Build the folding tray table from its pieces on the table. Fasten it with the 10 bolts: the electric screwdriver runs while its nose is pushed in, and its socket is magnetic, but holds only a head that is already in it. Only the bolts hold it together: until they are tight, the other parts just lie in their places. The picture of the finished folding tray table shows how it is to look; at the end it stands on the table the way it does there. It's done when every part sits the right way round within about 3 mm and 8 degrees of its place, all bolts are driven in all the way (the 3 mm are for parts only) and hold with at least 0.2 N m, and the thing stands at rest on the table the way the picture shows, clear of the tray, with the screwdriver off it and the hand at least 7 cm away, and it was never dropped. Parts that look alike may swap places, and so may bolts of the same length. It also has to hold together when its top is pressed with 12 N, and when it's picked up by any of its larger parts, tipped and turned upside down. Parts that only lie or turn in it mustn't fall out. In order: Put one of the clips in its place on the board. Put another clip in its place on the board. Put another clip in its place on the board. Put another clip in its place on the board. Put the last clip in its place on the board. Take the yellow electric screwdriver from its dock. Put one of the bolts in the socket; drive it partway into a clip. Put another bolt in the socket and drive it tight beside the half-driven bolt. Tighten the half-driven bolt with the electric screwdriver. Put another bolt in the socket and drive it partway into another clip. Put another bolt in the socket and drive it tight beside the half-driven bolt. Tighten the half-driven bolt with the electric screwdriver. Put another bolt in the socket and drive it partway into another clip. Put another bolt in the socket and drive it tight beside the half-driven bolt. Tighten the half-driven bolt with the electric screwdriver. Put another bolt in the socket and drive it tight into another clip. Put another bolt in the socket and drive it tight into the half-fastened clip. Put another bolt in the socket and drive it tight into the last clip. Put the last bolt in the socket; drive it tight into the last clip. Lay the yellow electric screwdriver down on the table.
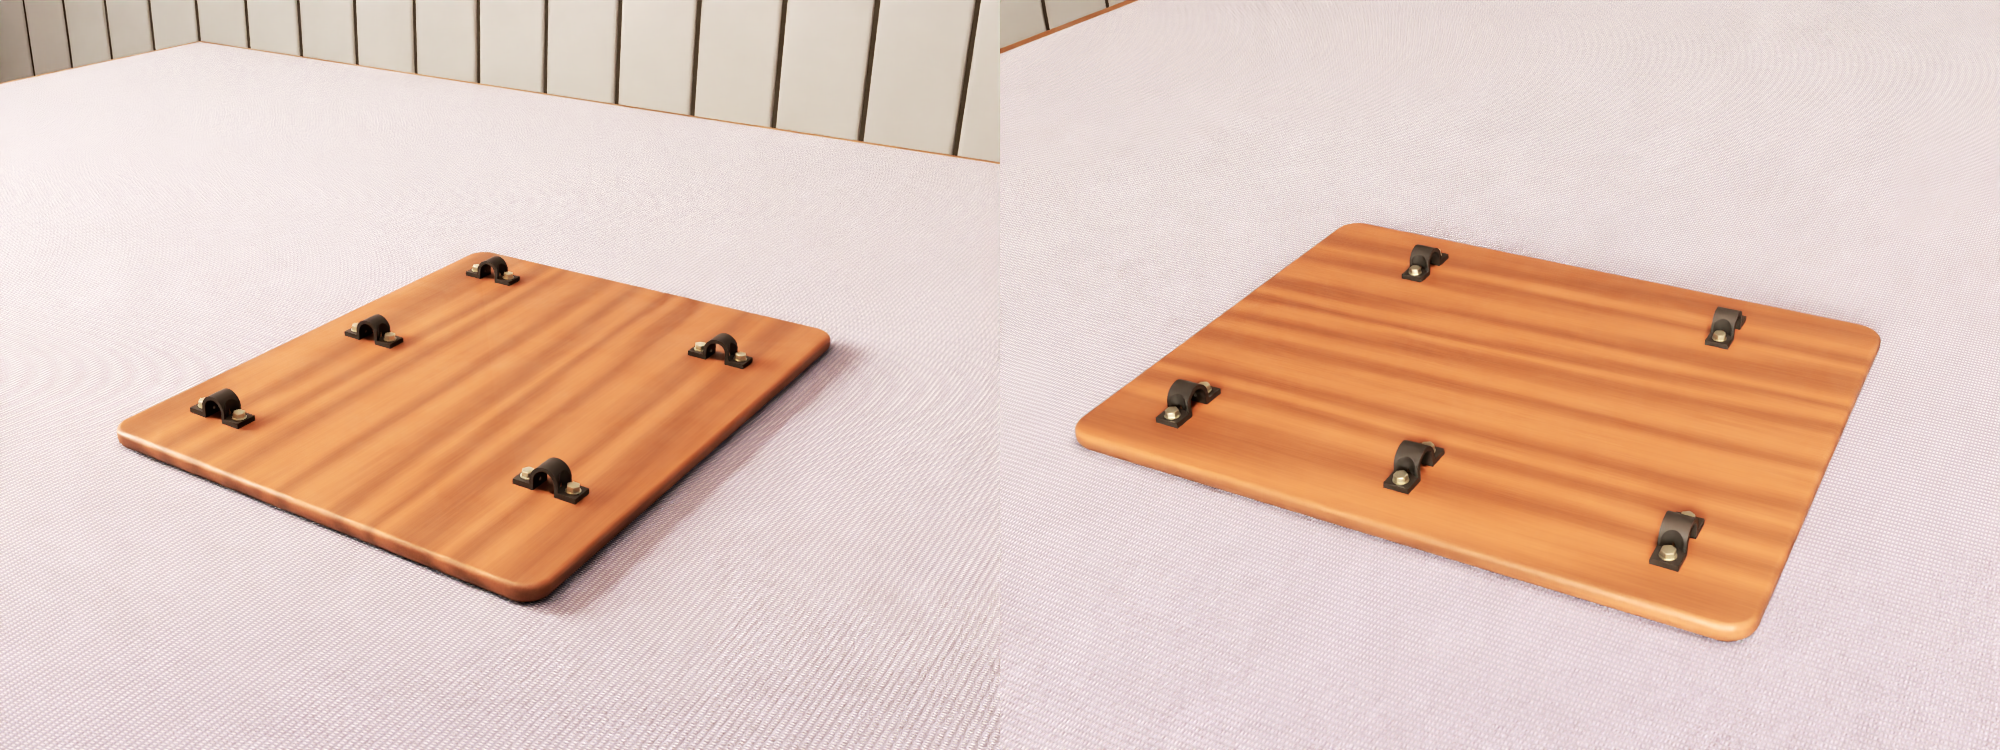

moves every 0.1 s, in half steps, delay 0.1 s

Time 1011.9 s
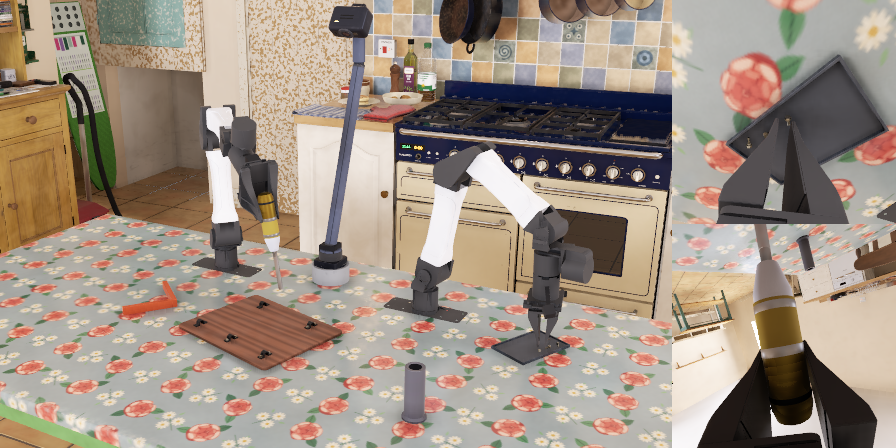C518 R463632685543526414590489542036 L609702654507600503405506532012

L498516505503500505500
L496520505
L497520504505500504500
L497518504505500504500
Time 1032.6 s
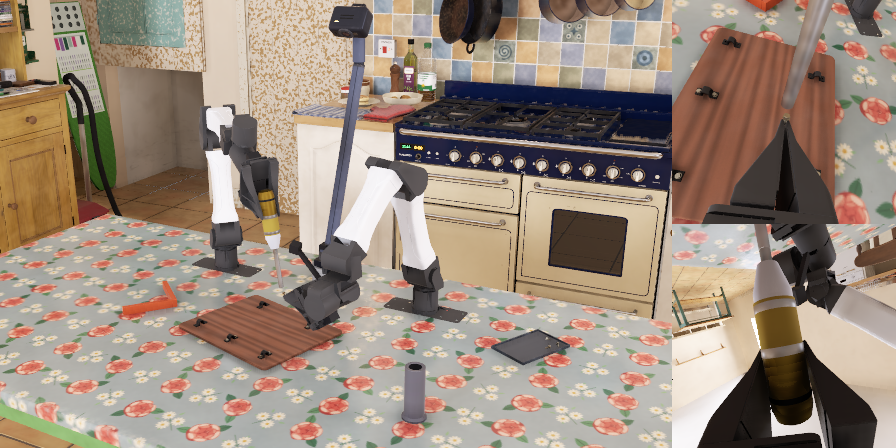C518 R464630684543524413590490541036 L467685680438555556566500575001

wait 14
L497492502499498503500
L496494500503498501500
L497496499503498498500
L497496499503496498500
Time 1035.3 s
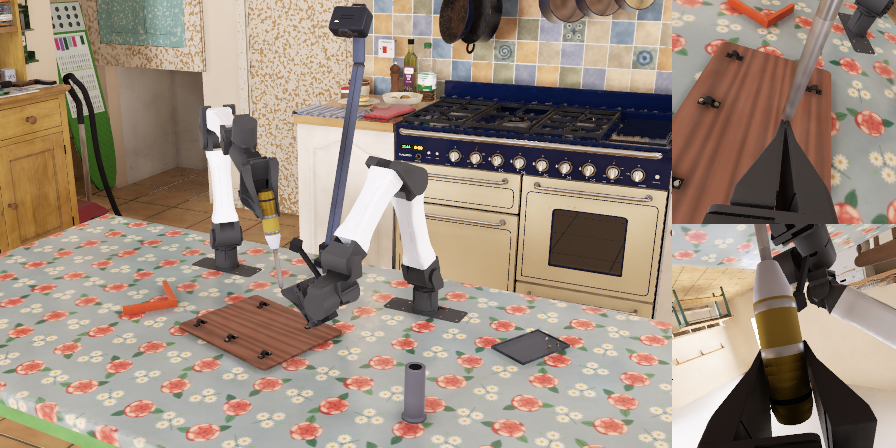C518 R464631684543524413590490541036 L466681680434549557565497576001

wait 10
R506430490475500493500 L497486502503500505500
R504468495489500497500 L494468501505500513500
R504508503503498501500 L490448499507500521500
R504546507517498506500 L485426502511500531500
R502578512526498510500 L483408503514500538500
R501588513530498513500 L485402502515500540500
R501582513 L485408502513500536500
R499548507516500507500 L488428500510500529500
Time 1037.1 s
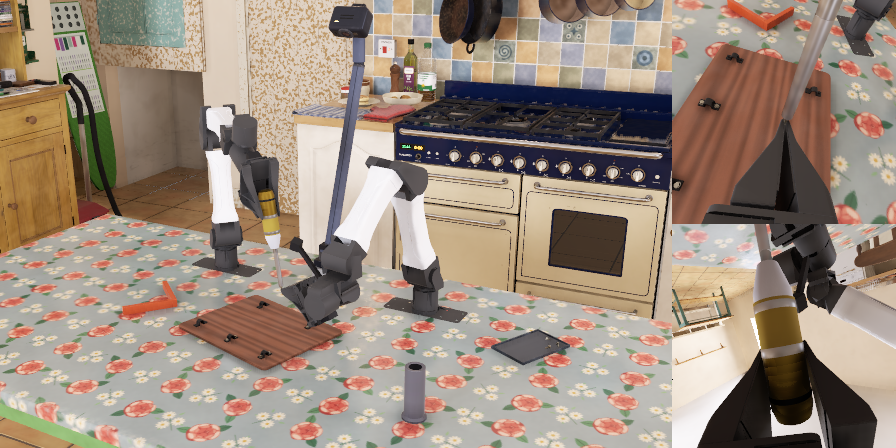C518 R464631685543525413590489542036 L466680680434547558565497576001

R499510503504500503500 L493452499506500519500
R499472498491500496500 L495472498501500511500
R501446497483500494500 L497488499498500505500
R502442499480500493500 L497490499500500504500
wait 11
R502456499485500494500 L497482499502500508500
R502486499495500498500 L493462499504500516500
R499524503508500502500 L489440501509500525500
R499564510521498509500 L487416501512500534500
R500594516532498512500 L485400502514500541500
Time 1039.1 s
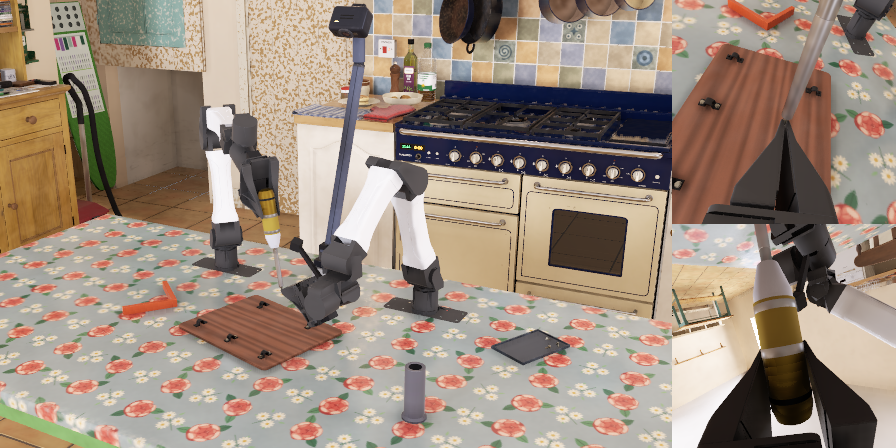C518 R464630685543525413590490541036 L466681680434548558564497576001

R496606518536498514500 L485396502515500542500
R497596515533500514500 L488402502514500538500
R498558508518500508500 L491430500509500527500
R501516502504500503500 L493454499504500519500
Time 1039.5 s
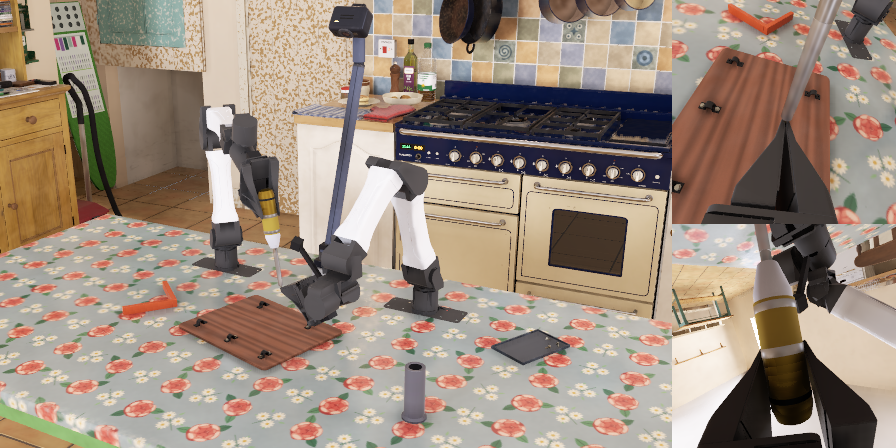C518 R464631685543525413590489542036 L465679680433546558564497576001

R502476499490500499500 L496474500501500511500
R503450496483500494500 L498488501500500504500
R503446498480500493500 L499490503
L500490500
hold
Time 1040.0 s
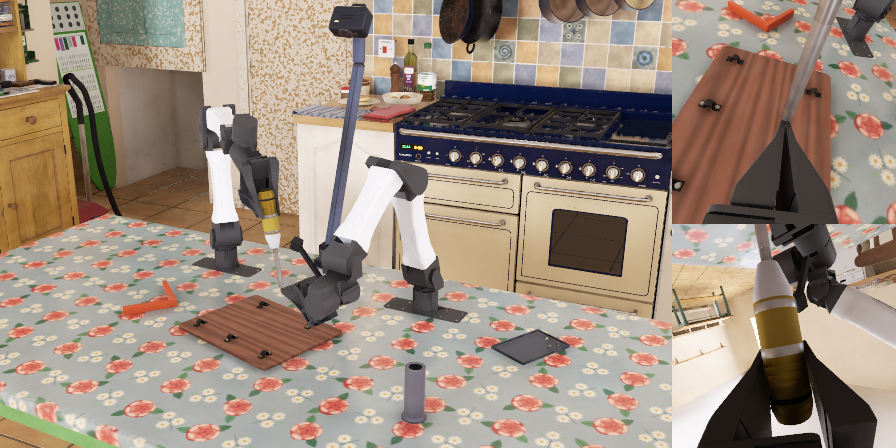C518 R464630685543524413590490541036 L466681679433548557564497577001

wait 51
L498488501500500504514
L498488501500500504508
hold
hold
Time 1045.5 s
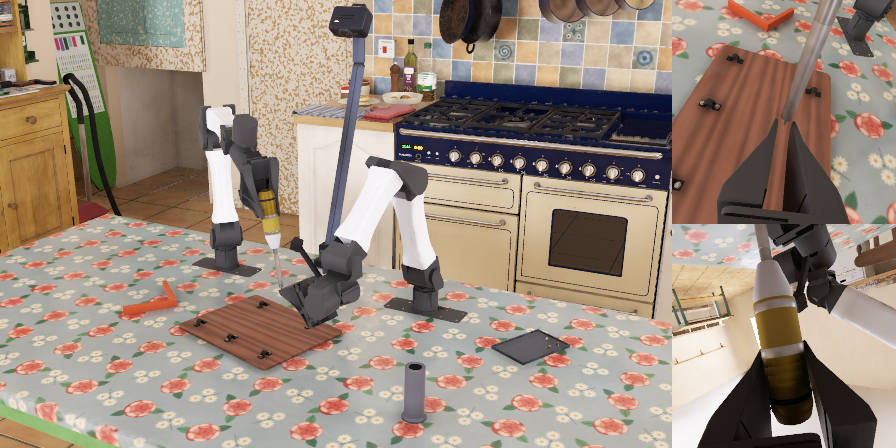C518 R464630685543524413590490542036 L466681680434548558564497577009

hold
hold
hold
hold
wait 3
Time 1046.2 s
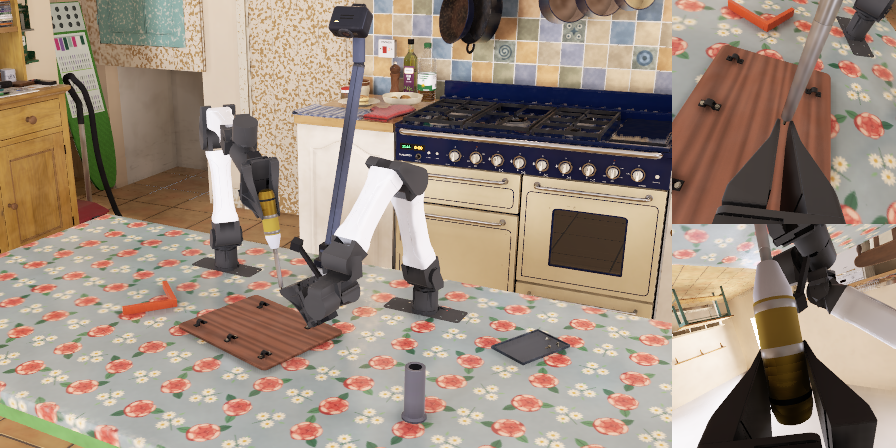C518 R464630685543524413590490542036 L466681679433548557564497577009

hold
hold
hold
hold
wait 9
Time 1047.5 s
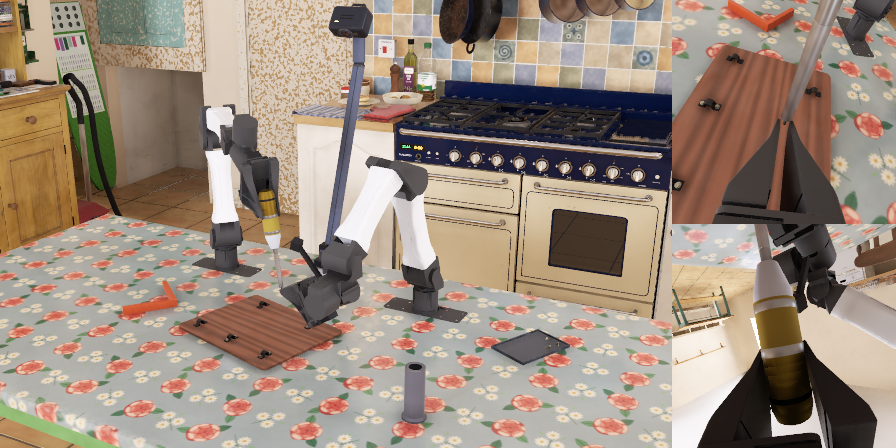C518 R464630685543524413590490542036 L466681679433548557564497577009

hold
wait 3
R503438496 L503494496
R502430495479500491500 L506504490502498503500
R502416499474500491500 L514514488499502503505
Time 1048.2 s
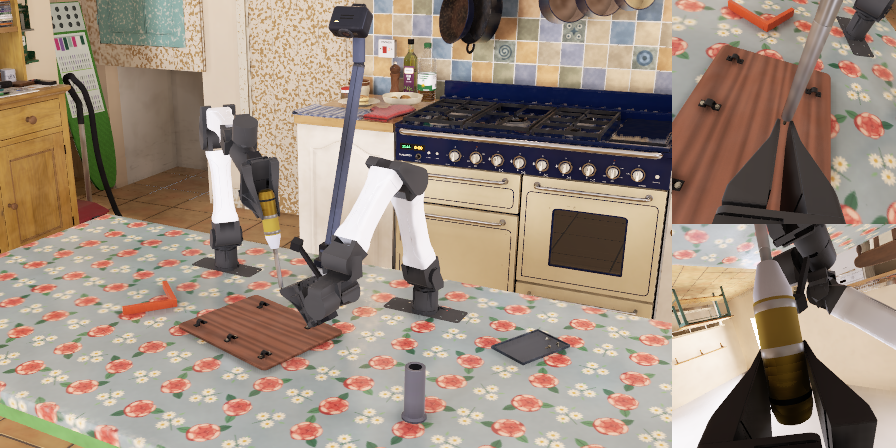C518 R464631685543525413590490542036 L466681679433548557564498577009

R502400508471500489500 L524522486492506502500
R497404523472500491500 L524518498480518509500
R496424546475500493500 L515504519462532519500
R495446565476498495500 L507498533449542529504
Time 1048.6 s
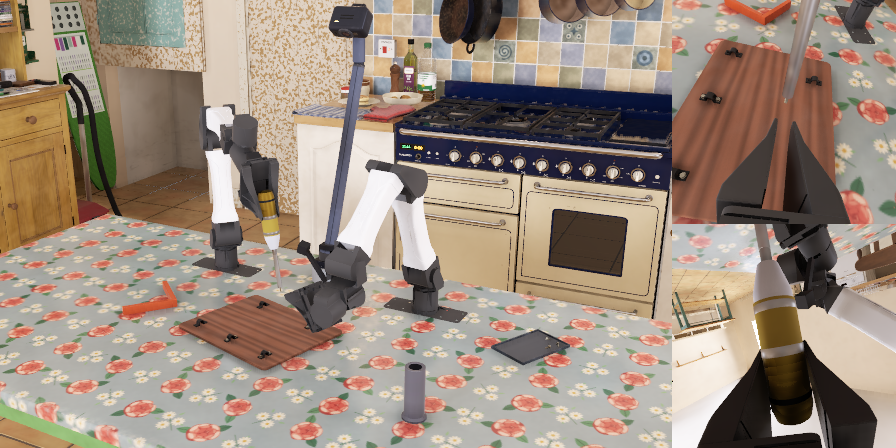C518 R463631686542527413591490541036 L470683678435549558568505573014

R495470576482498496500 L504504539443546532500
R492488576486498499500 L504506539444550534504
R488500573487498501500 L506506536443552537500
R486502568487498501500 L508508530444552536504
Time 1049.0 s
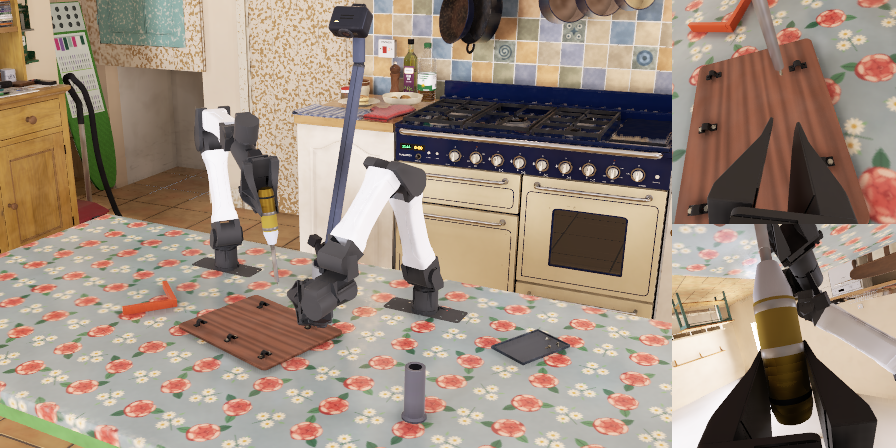C518 R462636703542530414590493542036 L471686687443557559582544537022

R483498560486498499500 L506510527444552536500
R489488541 L503510521447552537503
R496480518477498492500 L503508517447554537500
R503472501475498489500 L503504514447556537504
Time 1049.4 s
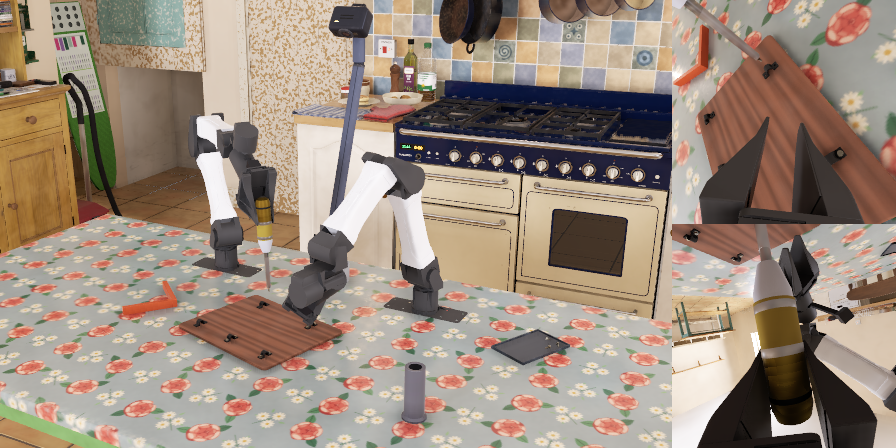C518 R458646714541535416590496543036 L473688692449563559576565496029

R507464492 L505498513451556535500
R509452488 L506492510453558535504
L504490507453558535500
L500490504453558535504
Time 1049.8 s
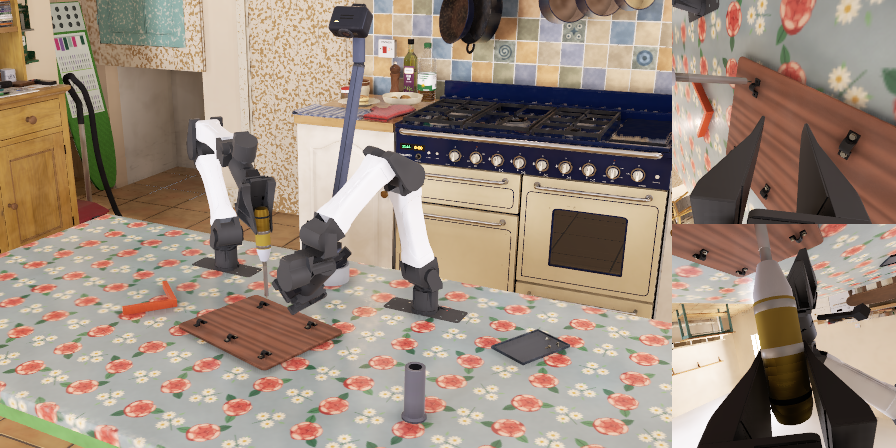C518 R458652716541536416590497543036 L475690695455569556549572451037

L497490502455558534500
L495492498455560534503
L491492496455562534500
L485494494455562534504
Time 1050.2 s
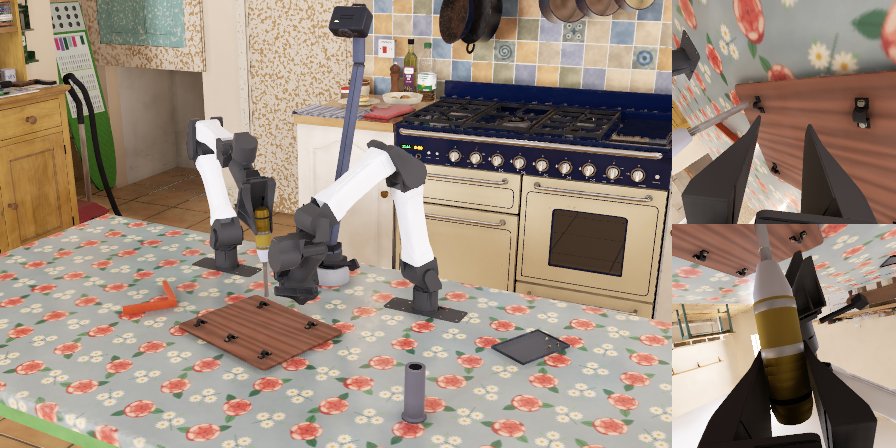C518 R458652716541536416590497543036 L475690696460575552507560420044

L481498495458560535500
L481504495460562534504
L478510494459564533500
L479518496460560532503
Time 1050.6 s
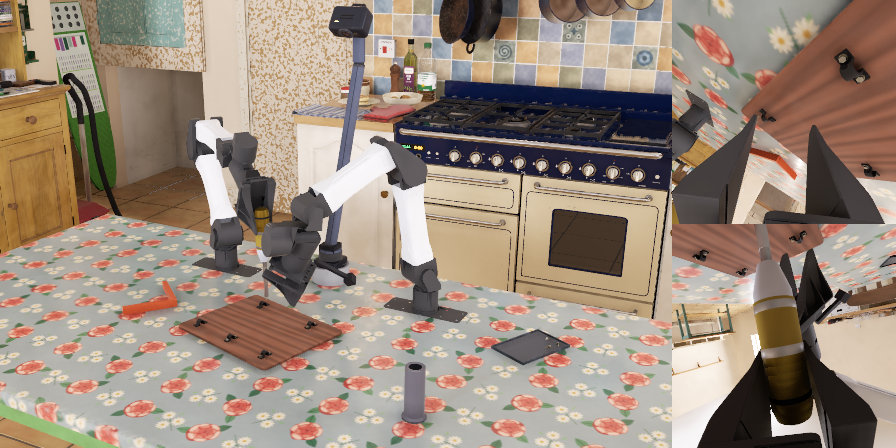C518 R458652716541536416590497543036 L471692695464581547456529415052

L478522498464556530500
L483532498471546521500
L486544499480532514500
L493548499490518506500
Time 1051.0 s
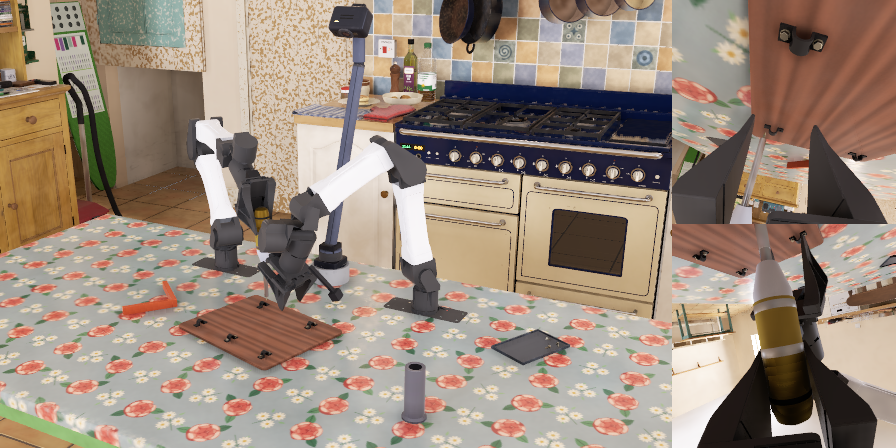C518 R458652716541536416590497543036 L468696695466584542428506431055

L498546501
L502534503496504497504
hold
L503514501498502497497
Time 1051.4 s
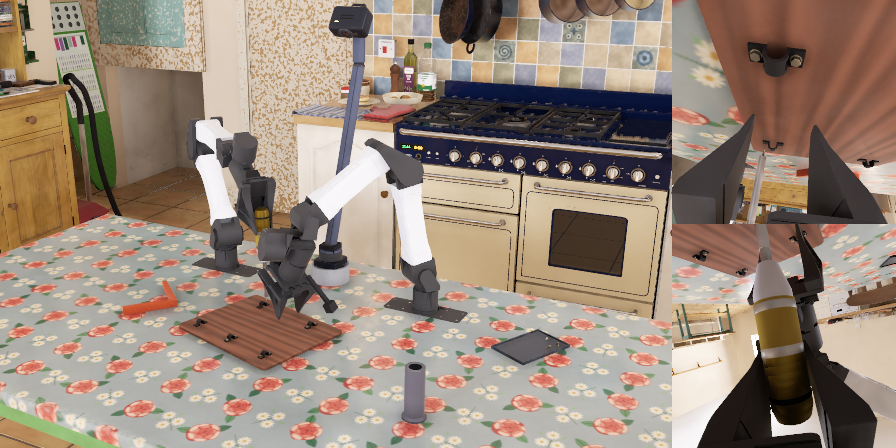C518 R458652716541536416590497543036 L467702695466584541423500436059

hold
hold
hold
hold
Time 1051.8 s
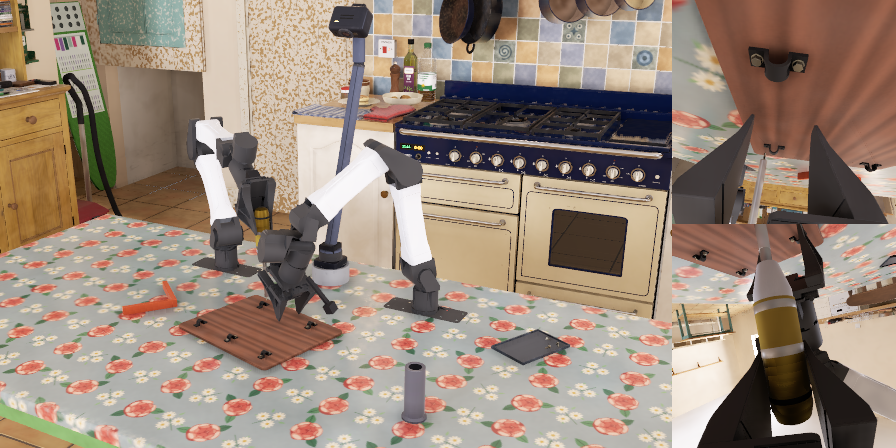C518 R458652716541536416590497543036 L467703695466585541423501436056

hold
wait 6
L500506500499500498500
hold
L500508500501500497500
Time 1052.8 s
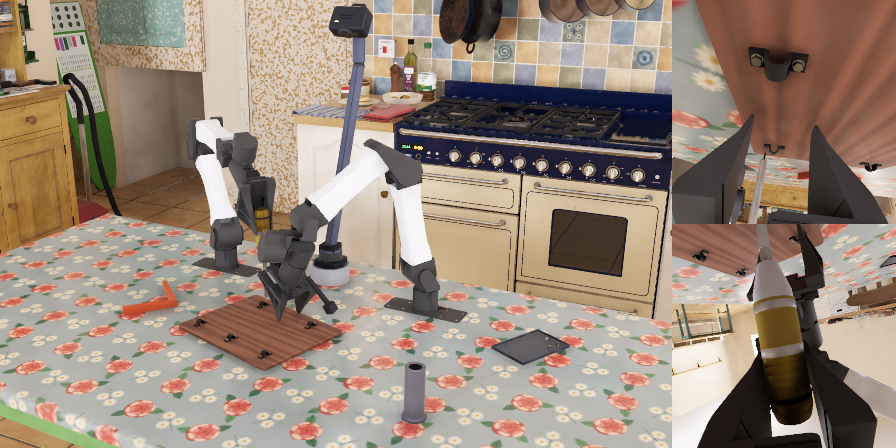C518 R458652716541536416590497543036 L467703695466585542423501436056

L500510500
L501512502
L503512501502500495500
L507516501501500493500
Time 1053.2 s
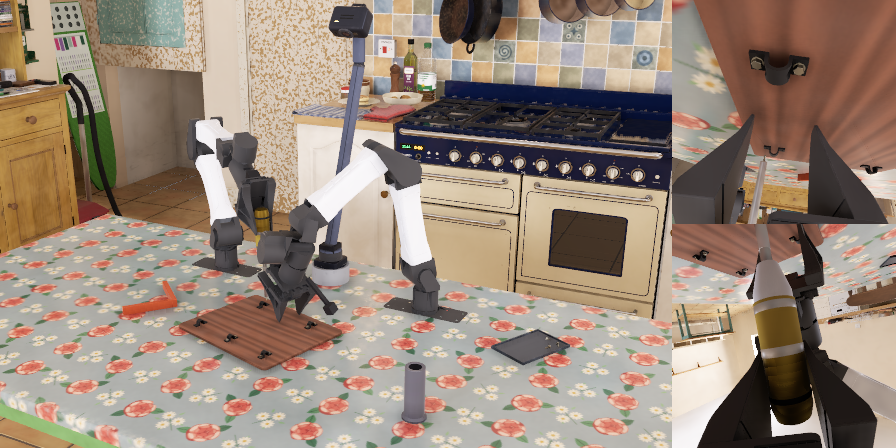C518 R458652716541536416590497543036 L467703695467585542423502436056

L513520502501500490500
L520526498500500488500
L523530501501500486500
L524532502
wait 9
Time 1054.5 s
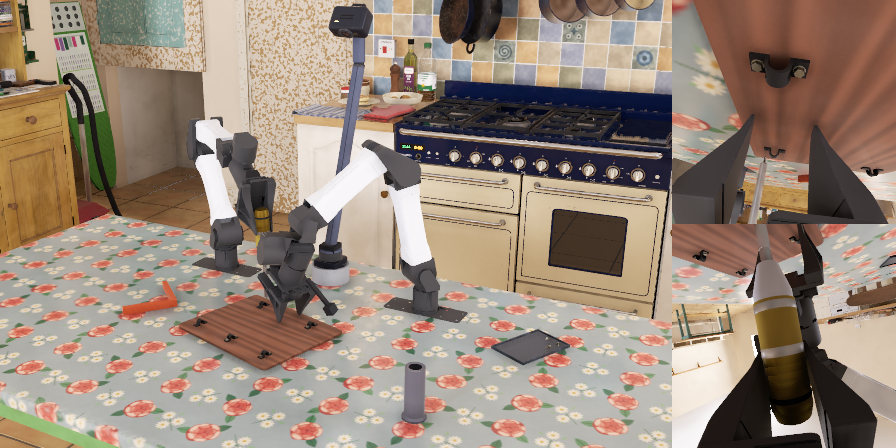C518 R458652716541536416590497543036 L468704695468585542423502436056

hold
hold
hold
hold
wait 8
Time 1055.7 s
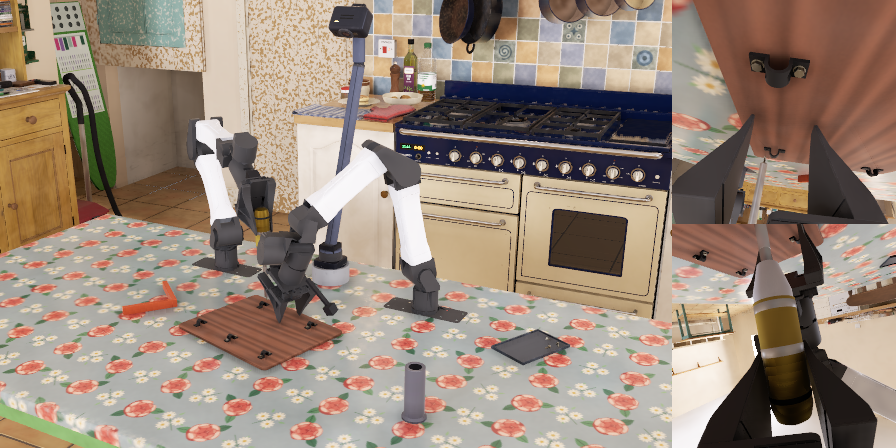C518 R458652716541536416590497543036 L468704695468585542423502436056

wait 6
R510434485
R510436481475500489500
R511438478
R512440477478500489500
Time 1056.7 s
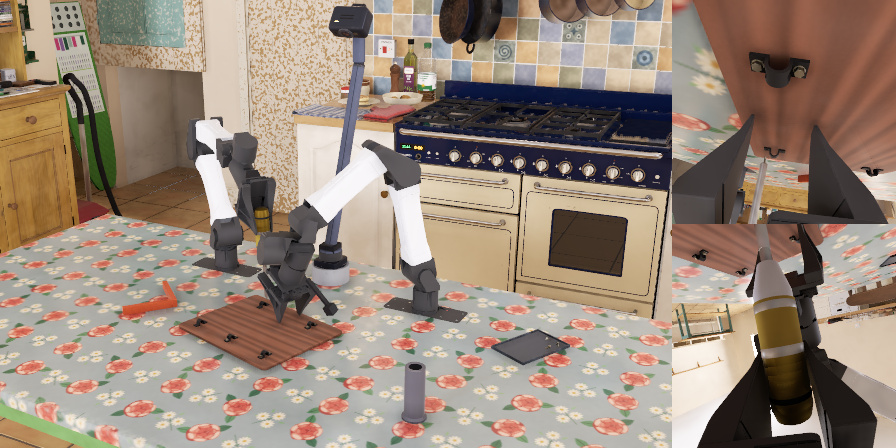C518 R458652716541536416590497543036 L468704695468585542423502436056

R512442477
hold
hold
R512434480
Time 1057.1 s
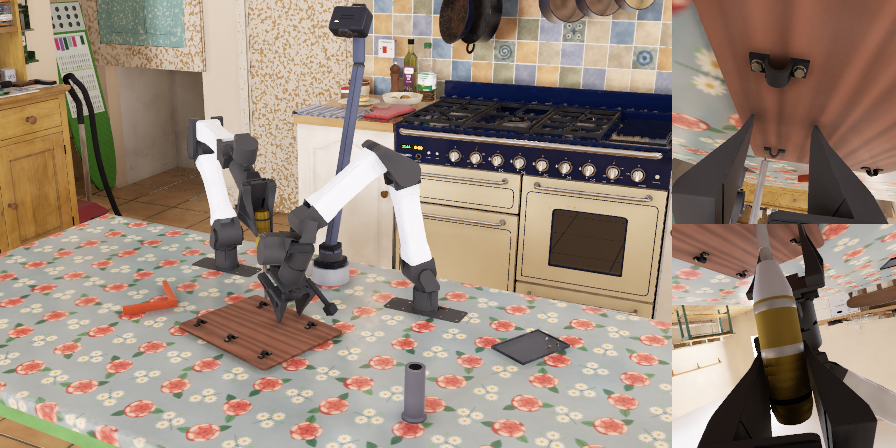C518 R458653715541537417590497543036 L468704695468585542423502436056

R512434480
hold
hold
hold
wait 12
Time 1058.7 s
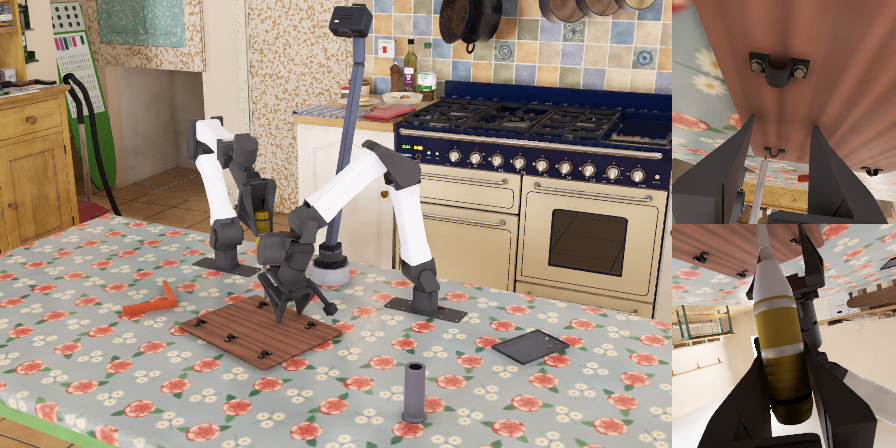C518 R458653715541537417590497543036 L468704695468585542423502436056

hold
R510434481
hold
R511434482
R509434483478500489500
R511438482
R512442480481500490500
R512444480
R513444479481500490500
R513444479481500490500
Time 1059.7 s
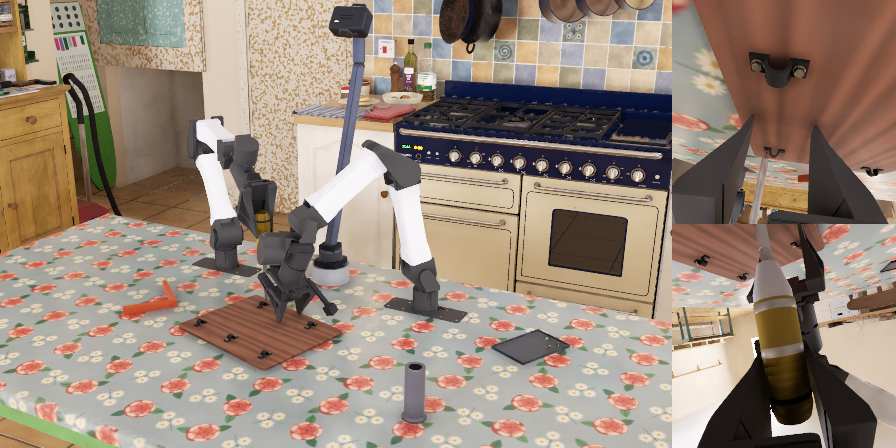C518 R458654715541538417590497543036 L468704695468585542423502436056

R513446479481500490500
R513444479481500490500
R513444479
R513444479481500490500
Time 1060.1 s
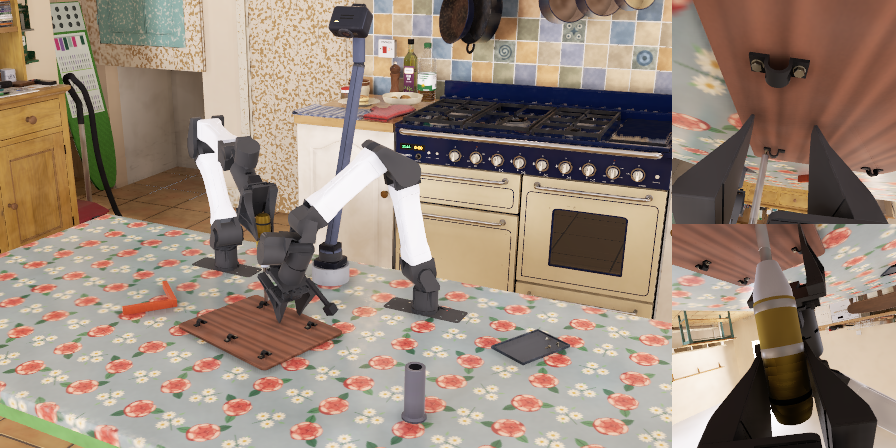C518 R458656715541540418590497543036 L468704695468585542423502436056

R513444479
R513446479481500490500
R513448479
R513448479
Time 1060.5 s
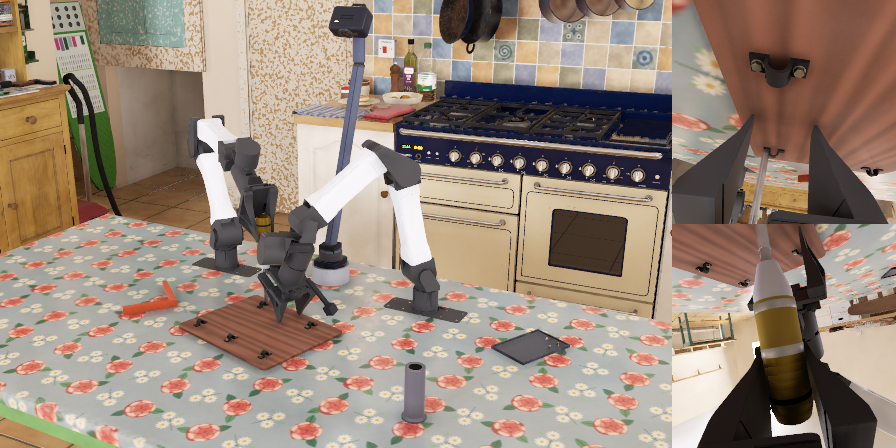C518 R459656714541541418590497543036 L468704695468585542423502436056

hold
hold
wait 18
R513452481482500492500
R508470489490500494500
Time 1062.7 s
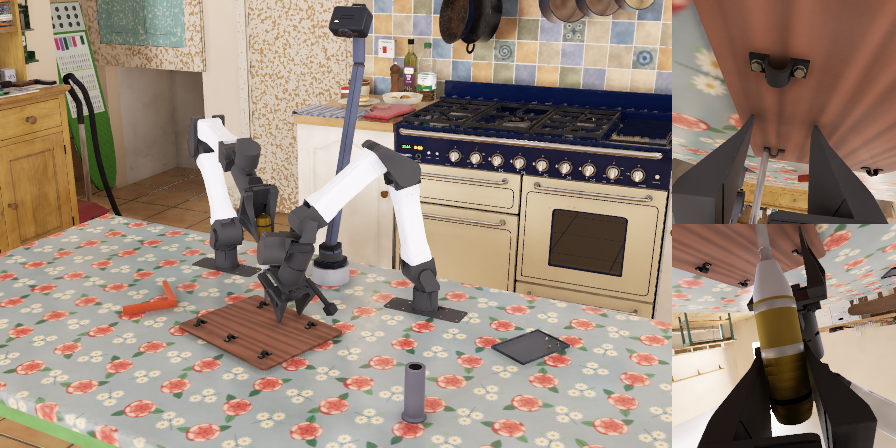C518 R459656714540541418590497543036 L468704695468585542423502436056

R503496496497500499500
R495526507508500507500
R488558520520500512500
R479586532531500519500
R474612544540500526500
R468622550544500528500
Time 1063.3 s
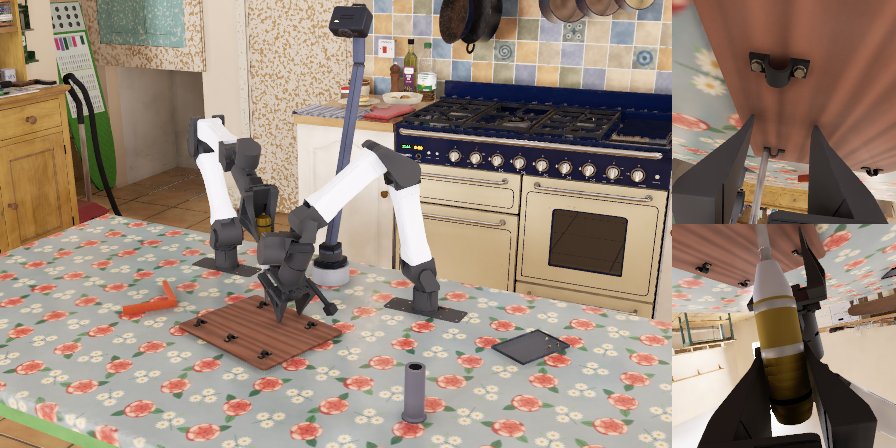C518 R459657715541542419590495543036 L468704695468585542423502436056

R463626553545500532500
R464626555
R462622554544500530500
hold
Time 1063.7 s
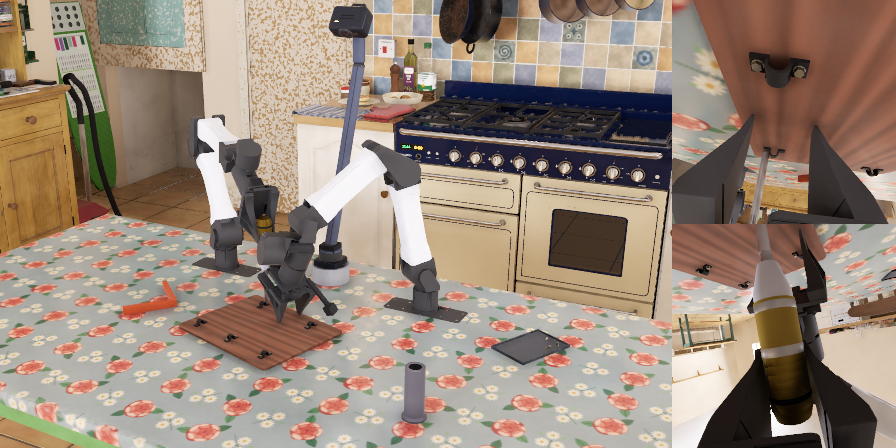C518 R460658715541543420590495543036 L468704695468585542423502436056

R462622556
hold
R464626555
hold
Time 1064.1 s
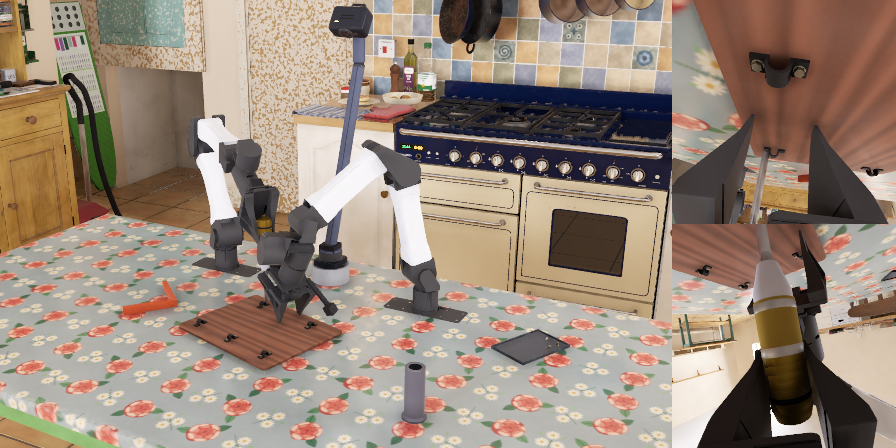C518 R459659715541543420590495543036 L468704695468585542423502436056

R462620554
hold
hold
hold
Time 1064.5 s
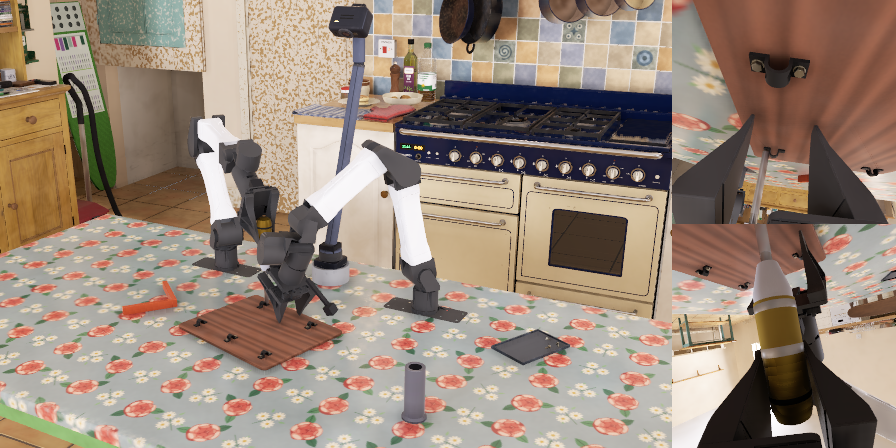C518 R459659715541543420590495543036 L468704695468585542423502436056

hold
hold
hold
hold
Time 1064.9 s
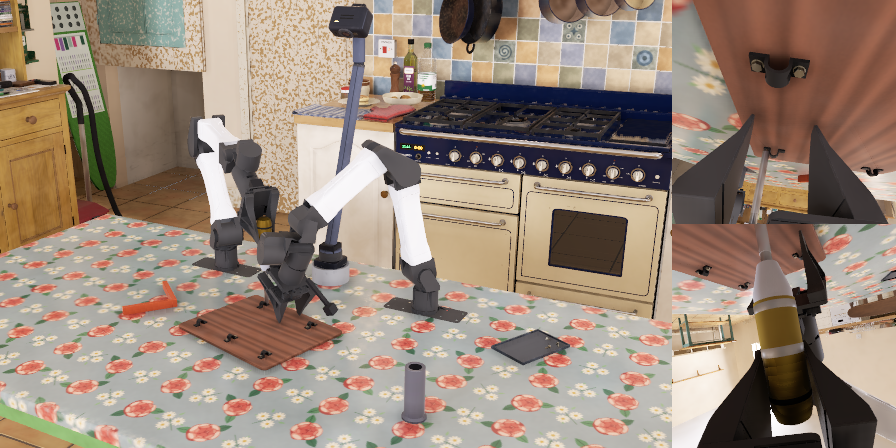C518 R459659715541543420590495543036 L468704695468585542423502436056

hold
R462622556
R462624556
hold
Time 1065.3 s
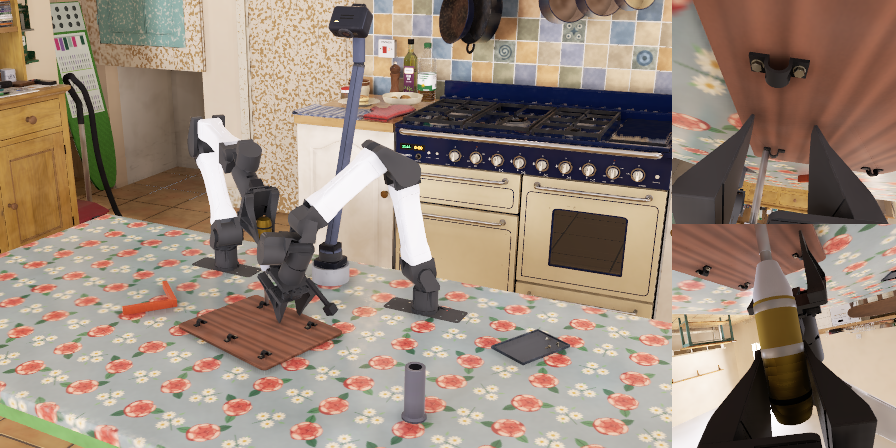C518 R459659715541543420590495543036 L468704695468585542423502436056

hold
hold
hold
hold
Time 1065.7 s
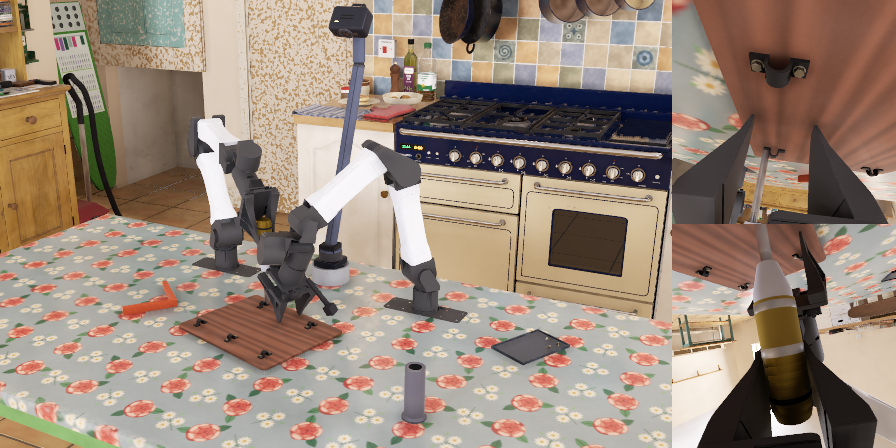C518 R459659715541543420590495543036 L468704695468585542423502436056

hold
hold
R463624553
hold
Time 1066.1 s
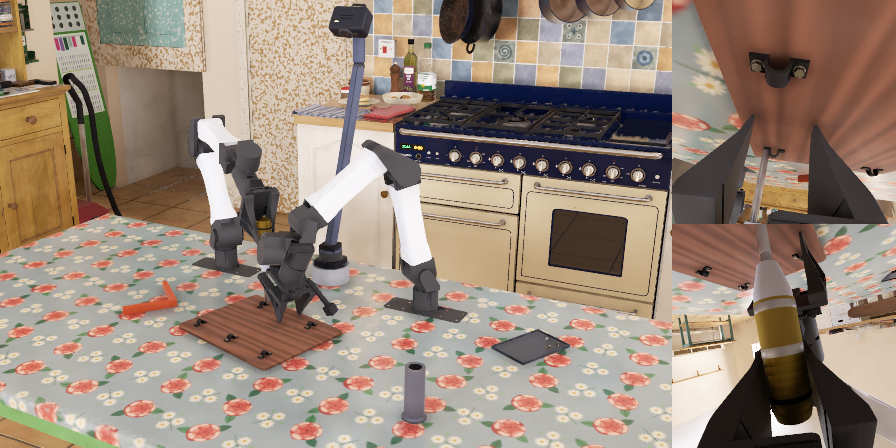C518 R459659715541543420590495543036 L468704695468585542423502436056

R462620556
hold
hold
hold
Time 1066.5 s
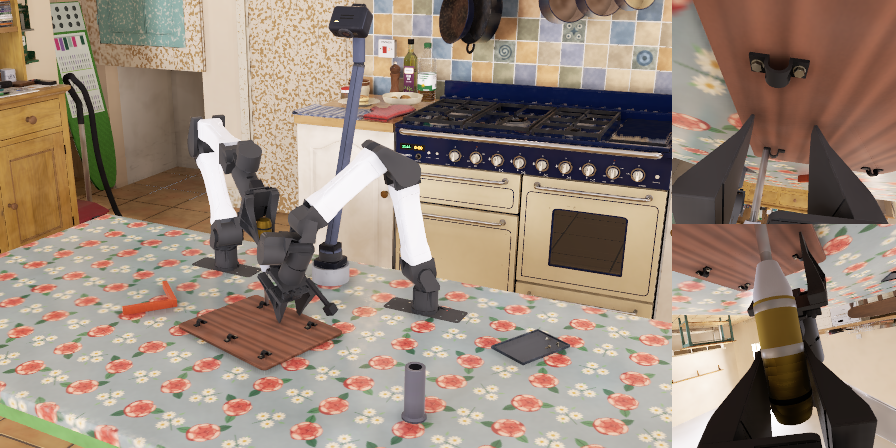C518 R459659715541543420590495543036 L468704695468585542423502436056

hold
R462624556
hold
hold
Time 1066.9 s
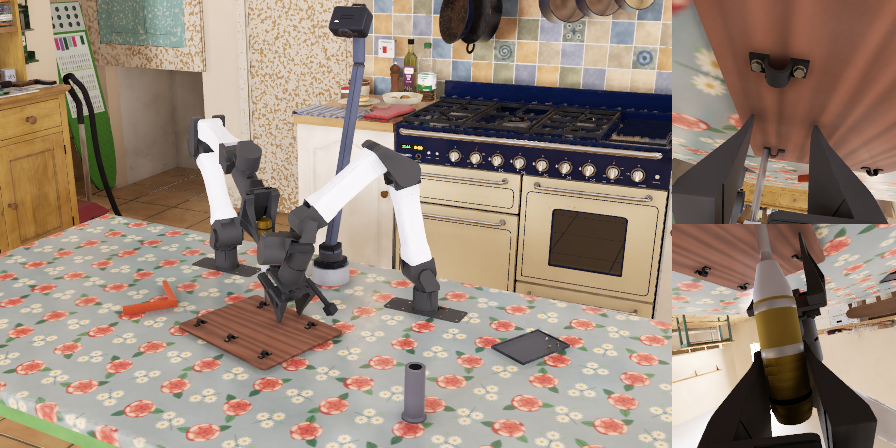C518 R460659715542543420590495544036 L468704695468585542423502436056

R462624554
hold
hold
hold
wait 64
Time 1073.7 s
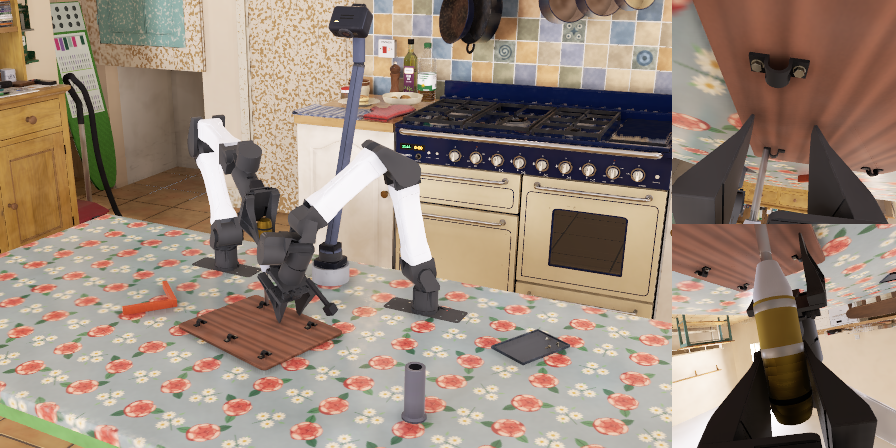C518 R459660715542543420590495544036 L468704695468585542423502436056

hold
hold
hold
R464616550542502529500
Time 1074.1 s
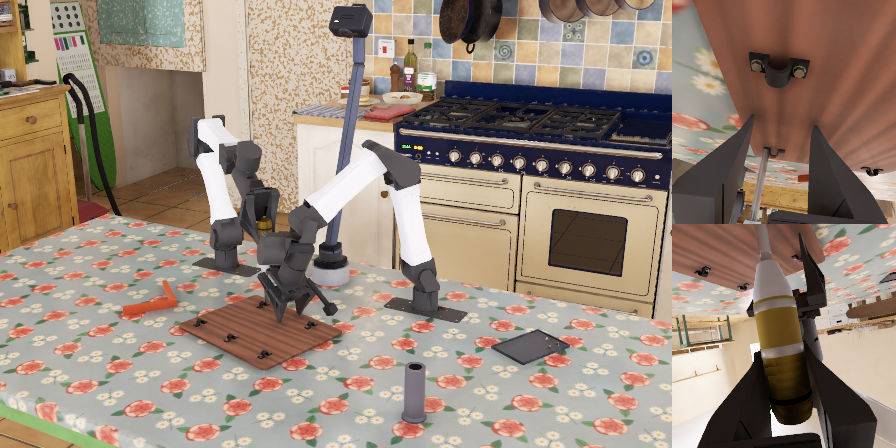C518 R459660715542543420590495544036 L468704695468585542423502436056

R473588534531502522500
R483556514517502513500
R494512497502502503500
R503470485488502495500
R509446479480502488500
R514424476473500485500
R517394472468500479500
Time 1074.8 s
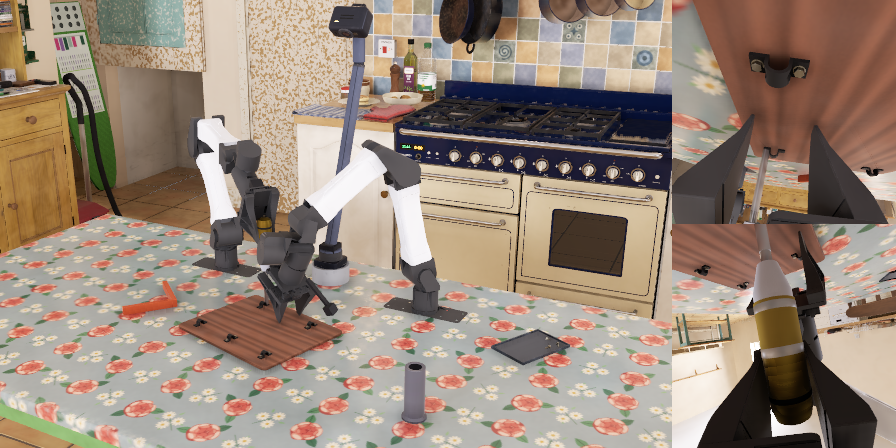C518 R459657714541541418590497544036 L468704695468585542423502436056

R518370471463502475500
R520366475466500476500
R517366477469500478500
R514382480474500482500
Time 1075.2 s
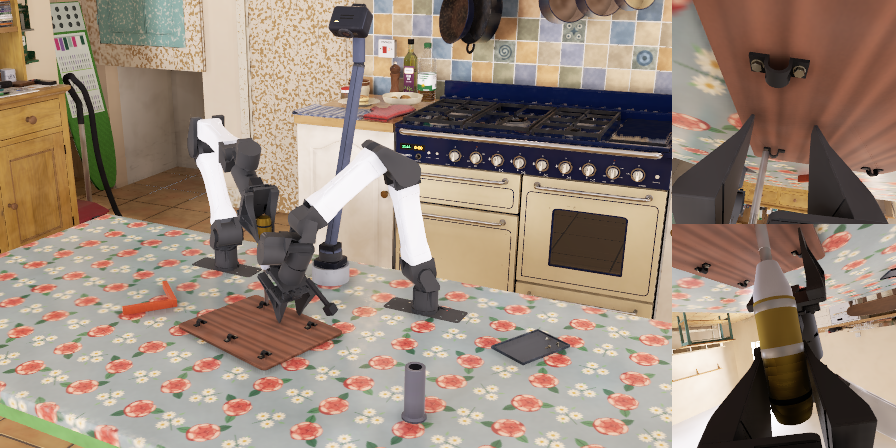C518 R459655714541540418590497543036 L468704695468585542423502436056

R509418488484500488500 L522528502499500487500
R507448492492500493500 L511512499501500493500
R509456495493500495500 L502498495500500500500
R508444491489500492500 L498486497498500501500
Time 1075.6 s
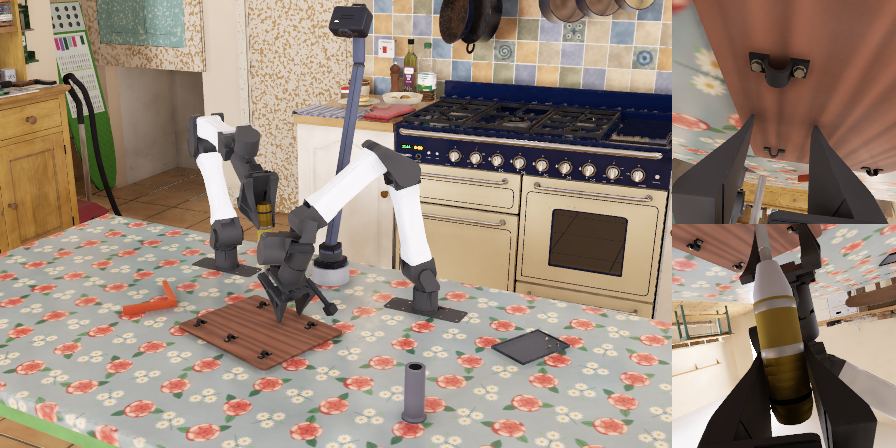C518 R459648714541539418590497544036 L468704695468585542423502436056

R508426486 L498474497
R511414482 L499456494
R513412483 L500442491497498504497
R514414476479500487500 L506438478497490502500
